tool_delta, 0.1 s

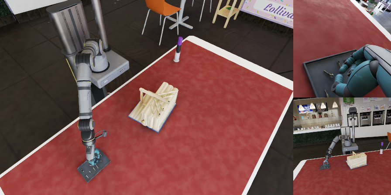R -245 928 301, 25 97 -2, -21 3 -98, 0, tips 15 30 90, 15 48 92, 6 36 62. Base. Camera 946, 1 79 61, 100 -1 0

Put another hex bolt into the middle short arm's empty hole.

R511501511499500499501t500500500i500500500m500500500 B500500500
